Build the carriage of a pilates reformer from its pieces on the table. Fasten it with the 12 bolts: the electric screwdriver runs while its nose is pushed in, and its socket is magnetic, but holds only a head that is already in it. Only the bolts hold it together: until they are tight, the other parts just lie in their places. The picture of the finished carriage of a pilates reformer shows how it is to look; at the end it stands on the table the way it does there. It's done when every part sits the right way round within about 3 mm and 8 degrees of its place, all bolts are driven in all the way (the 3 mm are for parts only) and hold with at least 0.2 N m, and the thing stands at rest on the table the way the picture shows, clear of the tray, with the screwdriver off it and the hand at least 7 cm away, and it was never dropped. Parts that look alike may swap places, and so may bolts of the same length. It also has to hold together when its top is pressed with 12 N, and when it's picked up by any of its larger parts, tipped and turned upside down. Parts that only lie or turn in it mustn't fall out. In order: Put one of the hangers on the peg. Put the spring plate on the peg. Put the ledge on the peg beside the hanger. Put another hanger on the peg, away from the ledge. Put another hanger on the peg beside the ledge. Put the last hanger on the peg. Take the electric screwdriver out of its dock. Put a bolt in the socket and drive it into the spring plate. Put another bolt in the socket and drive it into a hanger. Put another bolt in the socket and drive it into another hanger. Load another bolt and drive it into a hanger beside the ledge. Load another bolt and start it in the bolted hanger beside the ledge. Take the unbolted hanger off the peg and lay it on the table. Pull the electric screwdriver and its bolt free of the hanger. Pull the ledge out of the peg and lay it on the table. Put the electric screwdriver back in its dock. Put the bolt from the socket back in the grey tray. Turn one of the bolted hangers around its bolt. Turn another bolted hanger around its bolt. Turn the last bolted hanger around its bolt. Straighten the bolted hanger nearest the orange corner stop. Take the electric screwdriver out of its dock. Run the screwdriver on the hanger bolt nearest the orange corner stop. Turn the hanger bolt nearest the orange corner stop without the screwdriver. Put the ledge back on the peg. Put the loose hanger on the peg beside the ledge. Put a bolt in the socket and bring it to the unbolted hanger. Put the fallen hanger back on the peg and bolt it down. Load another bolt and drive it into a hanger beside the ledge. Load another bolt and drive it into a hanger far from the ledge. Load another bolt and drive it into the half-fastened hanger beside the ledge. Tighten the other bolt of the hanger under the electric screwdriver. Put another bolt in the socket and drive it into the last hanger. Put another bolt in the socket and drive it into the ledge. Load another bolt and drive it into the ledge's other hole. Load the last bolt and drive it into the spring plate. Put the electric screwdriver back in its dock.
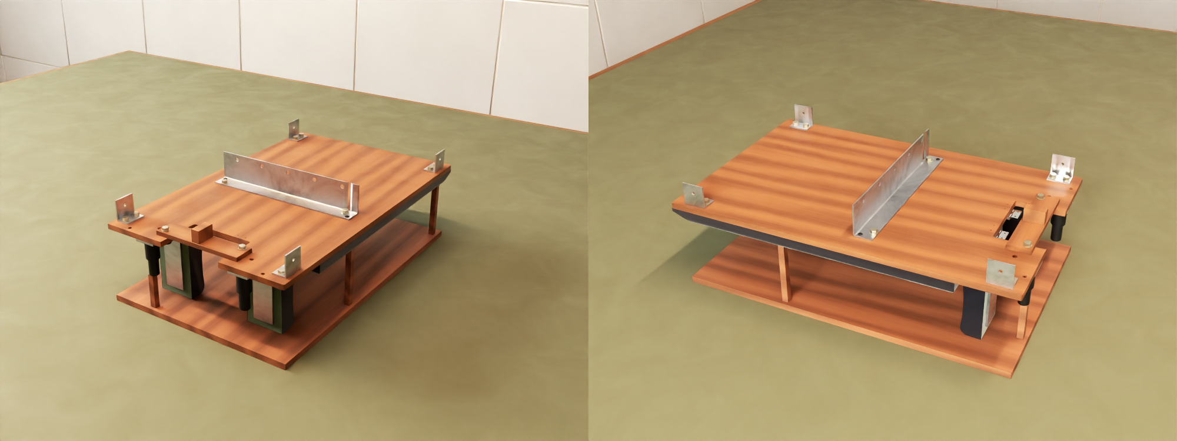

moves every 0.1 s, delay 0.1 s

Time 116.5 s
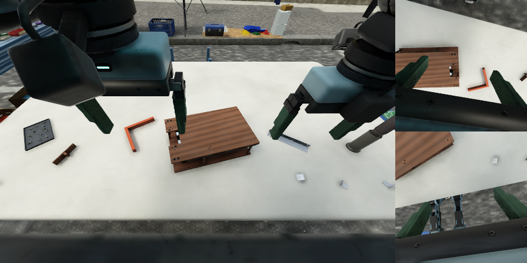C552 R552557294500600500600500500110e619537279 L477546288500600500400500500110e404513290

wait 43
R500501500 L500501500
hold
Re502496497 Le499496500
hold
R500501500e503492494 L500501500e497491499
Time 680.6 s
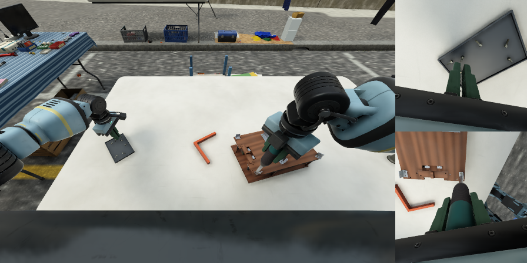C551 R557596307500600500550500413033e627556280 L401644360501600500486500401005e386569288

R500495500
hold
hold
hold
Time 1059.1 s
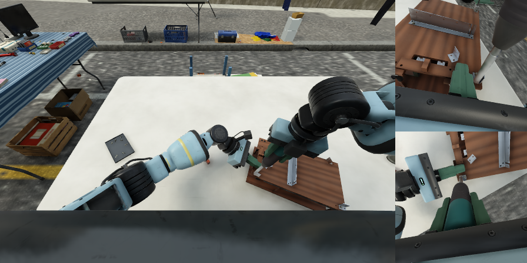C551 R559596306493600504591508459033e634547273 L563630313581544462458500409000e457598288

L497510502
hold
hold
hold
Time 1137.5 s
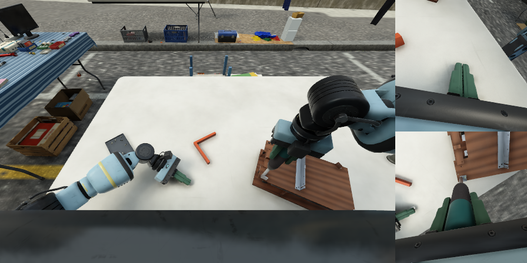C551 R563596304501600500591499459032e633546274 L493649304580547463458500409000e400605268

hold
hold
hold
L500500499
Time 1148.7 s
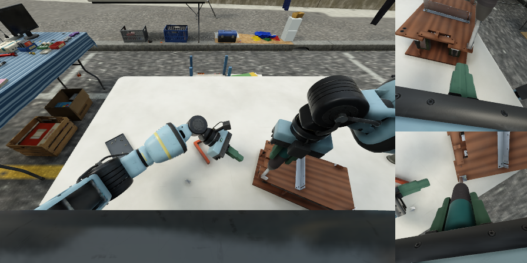C551 R563596304501600500591499459032e633546274 L549623317580547463458500409000e444597291

L540502484e529497499
L539504483
L536504485
L530504486
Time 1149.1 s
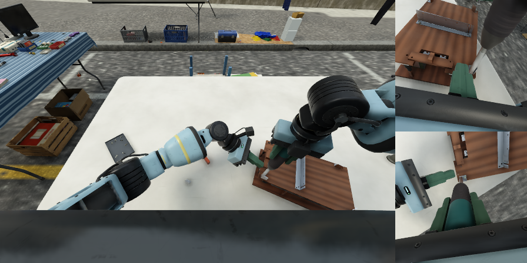C551 R563596304501600500591500459032e633546274 L566625310580547463458500409000e457596289

L522503489
L514501493
L507501497
L503501499
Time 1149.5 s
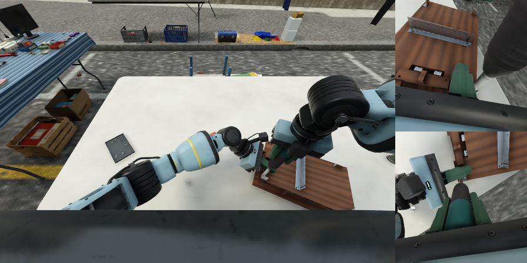C551 R563596304501600500591500459032e633546274 L573626307580547463458500409000e463595288

hold
hold
hold
hold
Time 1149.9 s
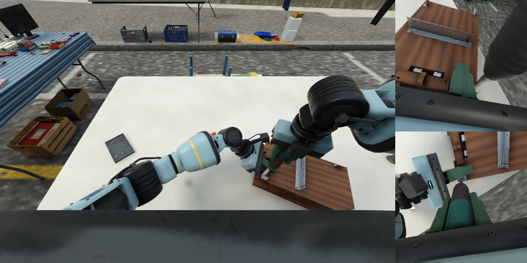C551 R563596304501600500591500459032e633546274 L573626307580547463458500409000e463595288

hold
hold
hold
hold
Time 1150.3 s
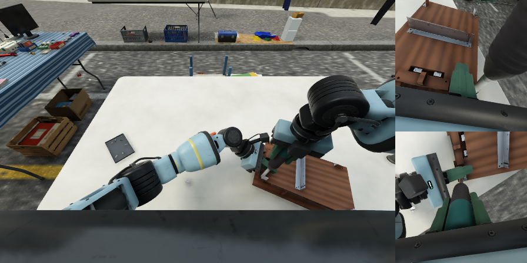C551 R563596304501600500591499459032e633546274 L573626307580547463458500409000e463595288

L500500499
hold
L500500500
hold
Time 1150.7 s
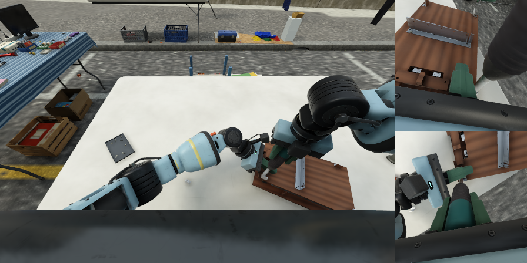C551 R563596304501600500591500459032e633546274 L573626307580547463458500409000e463596287

hold
hold
hold
hold
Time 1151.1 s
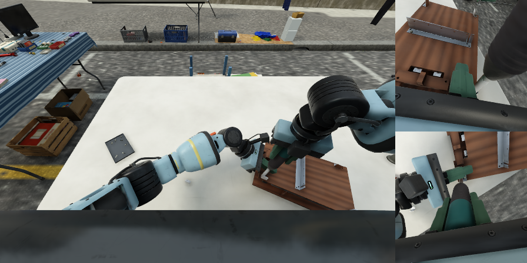C551 R563596304501600500591499459032e633546274 L573626307580547463458500409000e463595288

hold
hold
hold
hold
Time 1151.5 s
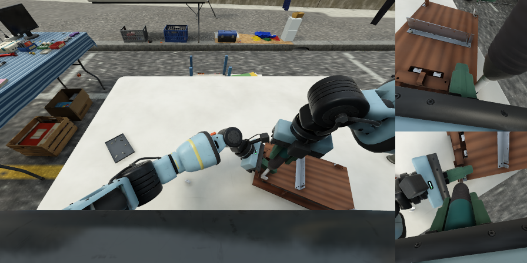C551 R563596304501600500591499459032e633546274 L573626307580547463458500409000e463595288

hold
hold
hold
hold
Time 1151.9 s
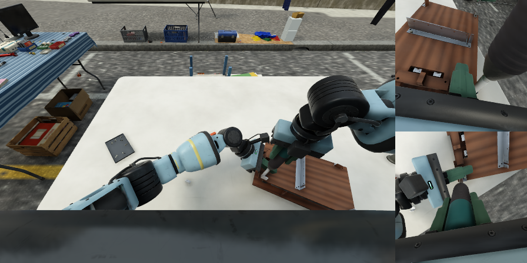C551 R563596304501600500591499459032e633546274 L573626307580547463458500409000e463595288

hold
L500502500
L500506500
L500508500
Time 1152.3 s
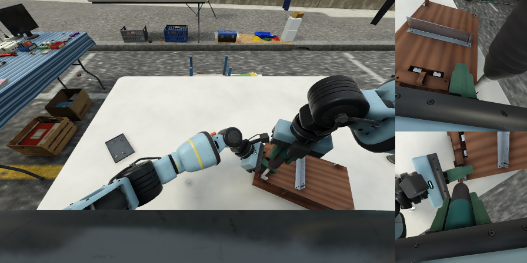C551 R563596304501600500591500459032e633546274 L573627307580547463458500409000e463596287

L500508500
L500507500
L500506500
L500505500
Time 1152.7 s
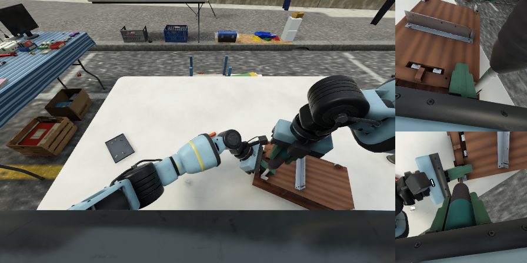C551 R563596304501600500591499459032e633546274 L573630307580547463458500409000e464596286

L500505500
L500507499
L499509500
R500500500 L499511500500500501500
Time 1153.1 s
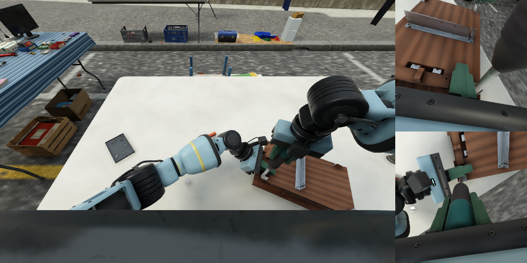C551 R563596304501600500591499459032e633546274 L574630307581545463458501409000e465597286

L498513501
L498514501
hold
hold
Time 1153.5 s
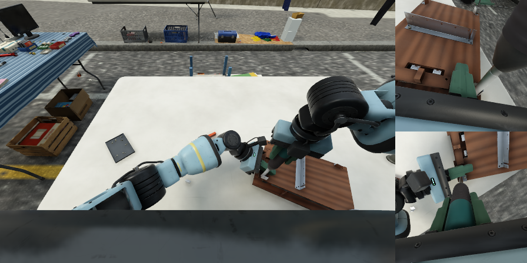C552 R564599298501600501591499459032e635550268 L576633301582544463458501409000e467600279

hold
hold
hold
hold
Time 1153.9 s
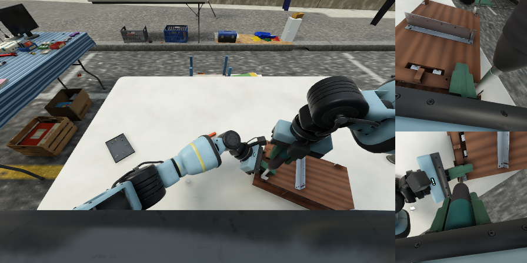C551 R563596304501600501591499459032e633547274 L574630307582544463458501409000e465597286

hold
hold
hold
hold
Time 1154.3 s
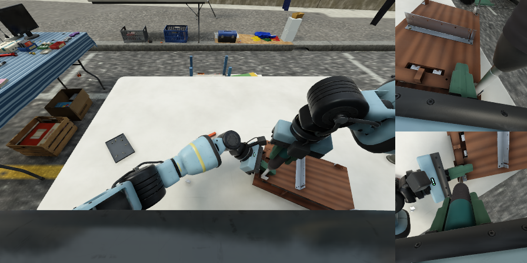C551 R563596304501600501591499459032e633547274 L574630307582544463458501409000e465597285

hold
hold
hold
hold
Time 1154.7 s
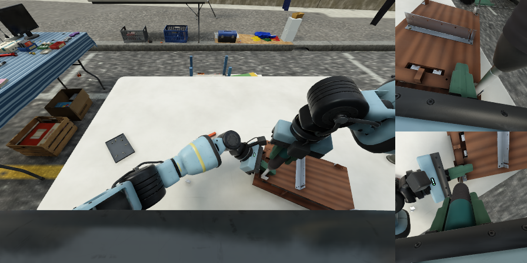C551 R563596304501600501591499459032e633547274 L574630307582544463458501409000e465597285

hold
hold
hold
hold
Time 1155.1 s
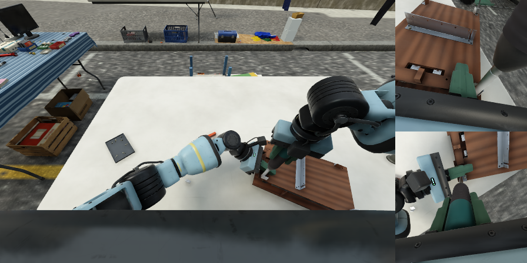C551 R563596304501600501591499459032e633547274 L574630307582544463458501409000e465597286

hold
hold
hold
hold
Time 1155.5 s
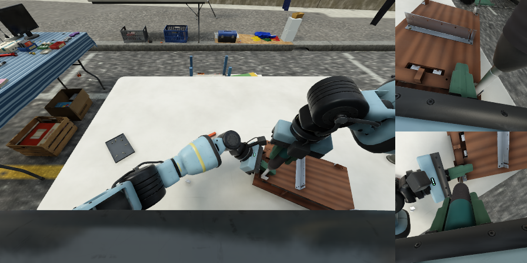C551 R563596304501600501591499459032e633547274 L574630307582544463458501409000e465597285

hold
hold
hold
hold
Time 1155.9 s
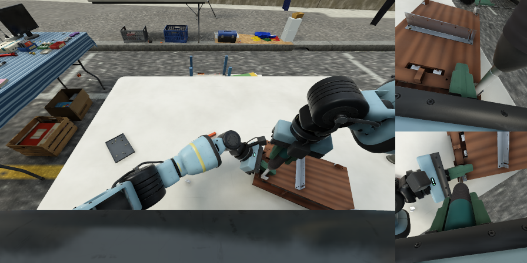C551 R563596304501600501591499459032e633547274 L574630307582544463458501409000e465597285

hold
hold
hold
hold
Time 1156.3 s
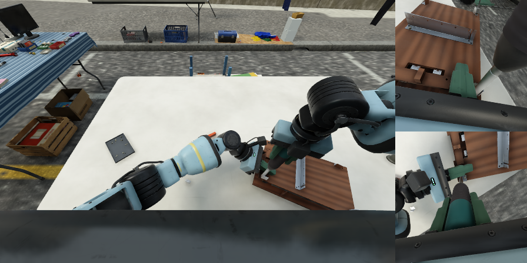C551 R563596304501600501591499459032e633547274 L574630307582544463458501409000e465597285

hold
hold
hold
hold
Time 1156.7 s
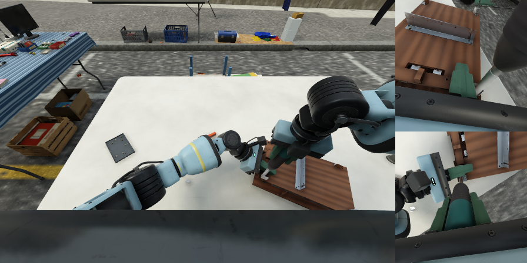C551 R563596304501600501591499459032e633547274 L574630307582544463458501409000e465597286

hold
hold
hold
hold
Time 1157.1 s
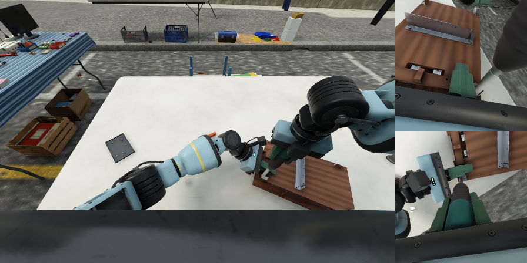C551 R563596304501600501591499459032e633547274 L574630307582544463458501409000e465597286

hold
hold
hold
hold
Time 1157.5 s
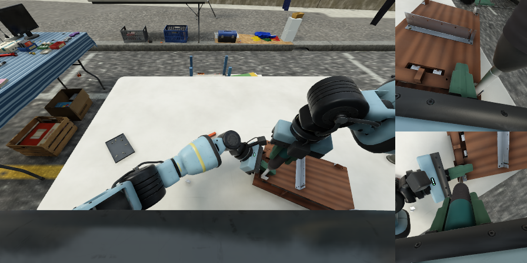C551 R563596304501600501591499459032e633547274 L574630307582544463458501409000e465597286

hold
hold
hold
hold
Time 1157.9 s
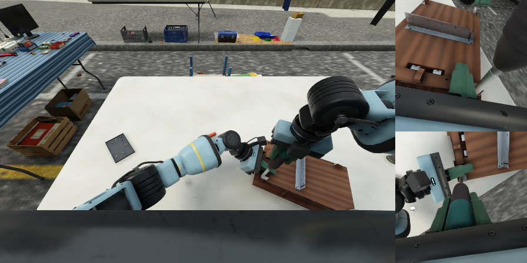C551 R563596304501600501591499459032e633547274 L574630307582544463458501409000e465597286

hold
hold
hold
L497516500
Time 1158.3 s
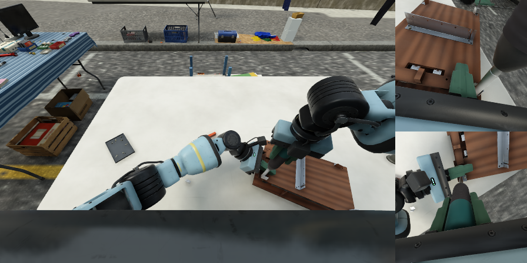C551 R563596304501600501591499459032e633547274 L574630307582544463458501409000e465597286

L497518500
L497520500
R501500501 L497521500
R503500500500500503500 L497523500
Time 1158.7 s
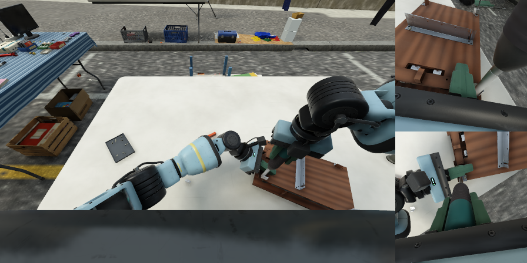C552 R564599298501600501591500459032e635550268 L576633301583542463458501409000e467601279

R505499499501500504500
R505499499502500504500
R505499499501500504500 L496523500
R506499499501500504500
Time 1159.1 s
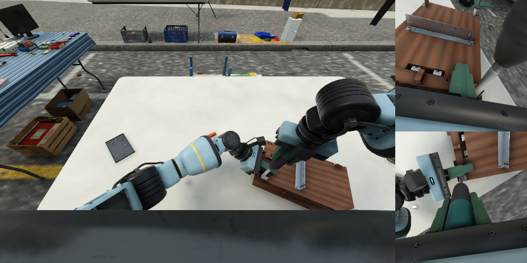C552 R566599297496600503591505459032e638550264 L576633301583542463458502409000e467601279

R506499499501500504500
hold
hold
hold
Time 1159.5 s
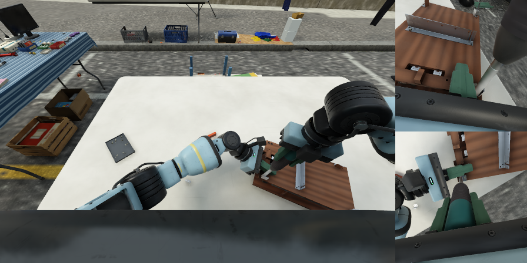C552 R567599297494600504591507459032e640550261 L576633301583542463458502409000e468601278

hold
hold
hold
hold
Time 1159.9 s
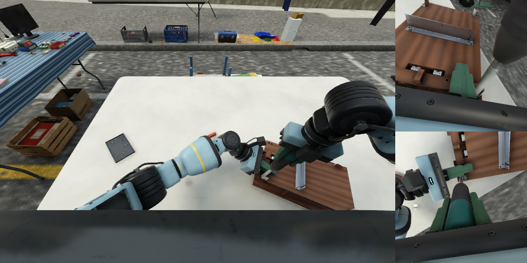C552 R567599297494600504591507459032e640550261 L576633301583542463458502409000e468601278

hold
hold
hold
hold
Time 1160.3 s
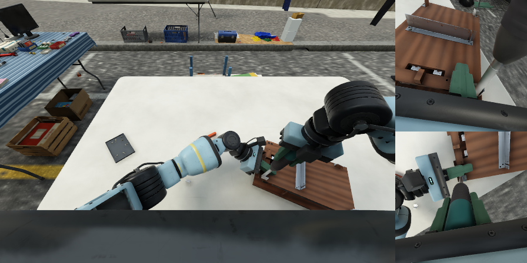C552 R567599297494600504591507459032e640550261 L576633301583542463458502409000e468601278

hold
hold
R504499500501500503500
R506499500501500504500
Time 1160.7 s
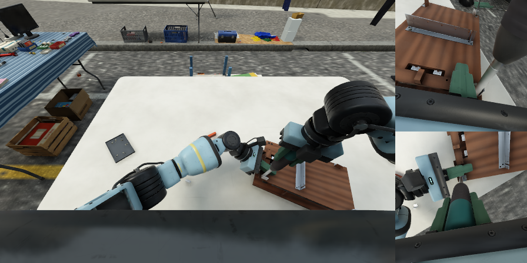C552 R567599297494600504591508460032e640550260 L576633301583542463458501409000e468601278

R507499499501500505500
R507498499502501505500
R506498499
hold
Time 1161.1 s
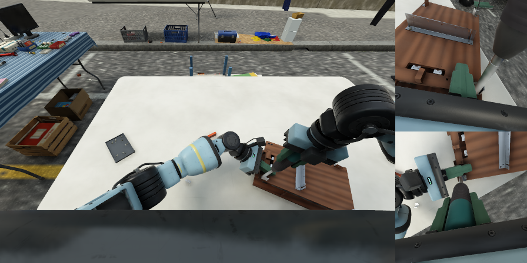C551 R567596302490599506591511459032e641547262 L574630307583542462458501409000e466597285

hold
R504498501501500503500
hold
hold
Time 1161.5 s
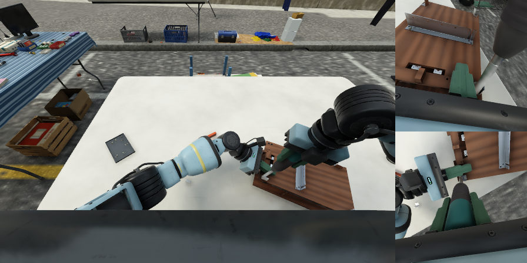C551 R567596302490599506591511459032e641547262 L575630307583542462458501409000e466597285

hold
R505498500
R507498499502500504500
R508498498502500505500
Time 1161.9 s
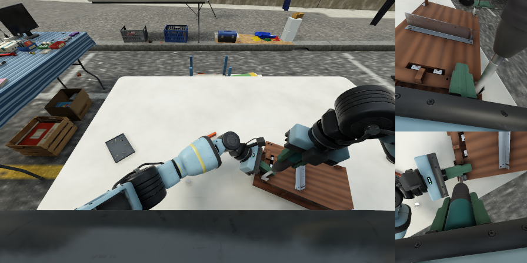C551 R568596301488599507591514460032e641546260 L574631307582542462458501409000e466597285

R508498499502501505500
R507498499
hold
hold
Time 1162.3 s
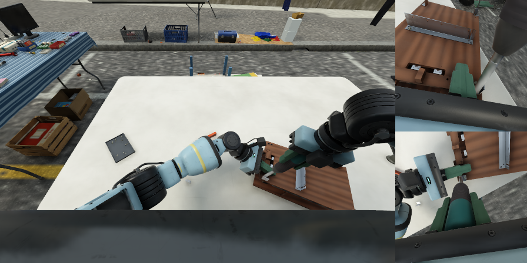C551 R569596301487599508590515460032e643546257 L575630307582542462458501409000e467597285

hold
hold
R506499501
R507500500501500504500
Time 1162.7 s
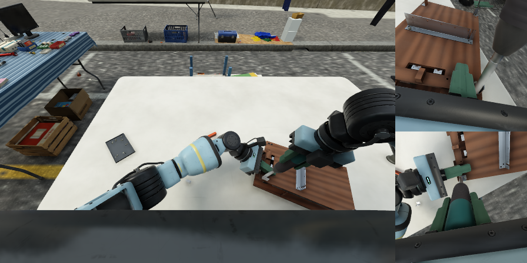C551 R569596301487599508590515460032e643546257 L575630307582542462458501409000e467597285

R509500500501500505500
R510501499502501506500
R511501498502501506500
R510500498
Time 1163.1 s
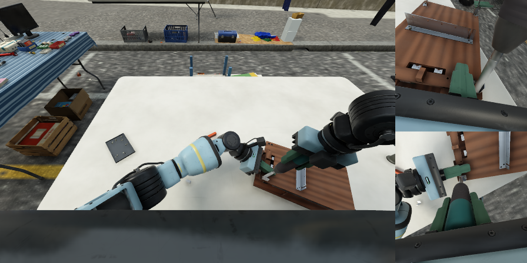C551 R571597300483598509590519460032e644546253 L575631307583542462458501409000e467597285

R508500499
R507499499
hold
hold
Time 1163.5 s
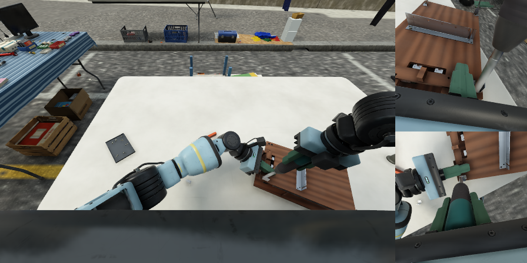C551 R571596300483598509590519460032e645546252 L575630307583542462458501409000e467597285

hold
R508501499
R510501499502501505500
R511502498503501506500
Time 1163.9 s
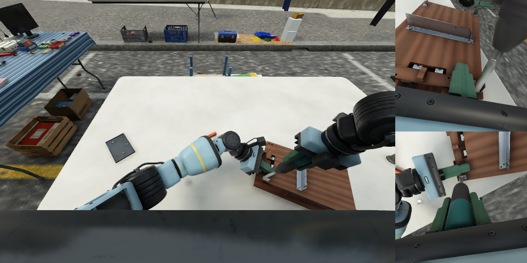C551 R571596300482598509590520460032e645546251 L575630307583542462458501409000e467597285

R512502497503501506500
R512502498503501506500
hold
hold
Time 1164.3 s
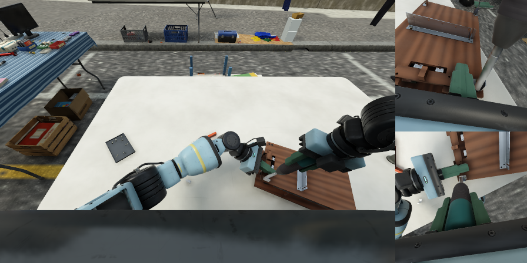C552 R572597297480597509590522461032e646545246 L574631304583542463459501409000e466597281

hold
hold
R507500500
hold
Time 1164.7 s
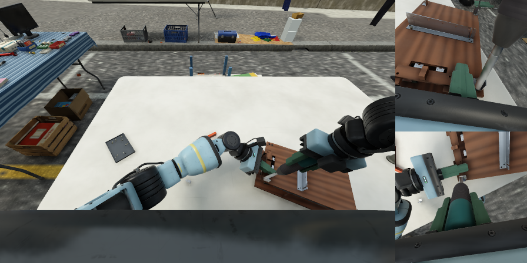C551 R573597299480597510589523461032e646545247 L575630307583542463458501409000e467597285

R509501500502501505500
R511502499503501506500
R512502498503501507500
R512502499503501507500
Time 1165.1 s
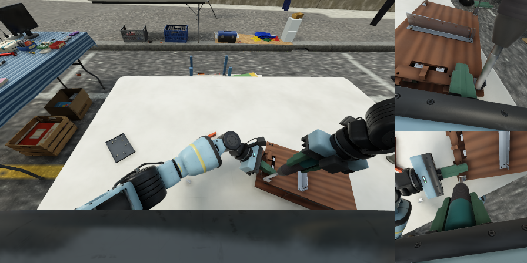C552 R573597296477597510589525462036e646545243 L574630304583542463459501409000e466597281

R511501499
hold
hold
hold
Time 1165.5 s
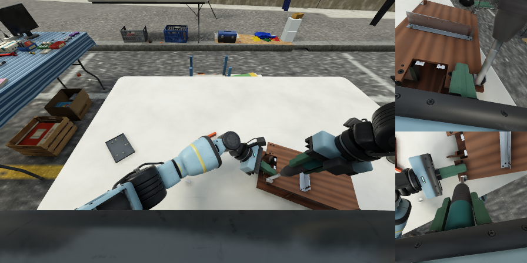C552 R576600292477597511588525461034e649548236 L576633301583542463458501409000e468601278

hold
hold
R506502501503501506500
R508502500504501508500
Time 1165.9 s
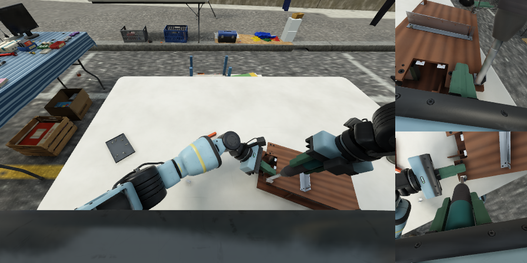C551 R576597298477597511588526460033e647544242 L575630307583542462458501409000e467597285

R509501500504500508500
R508501500504500508500
R507501501
hold
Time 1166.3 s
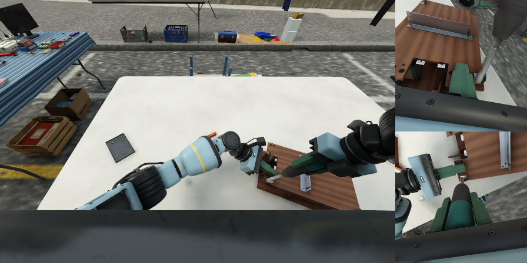C551 R576597297475596512588528462034e648544239 L575630307583542462458501409000e467597285

R507501501
R507501501503501507500
hold
hold
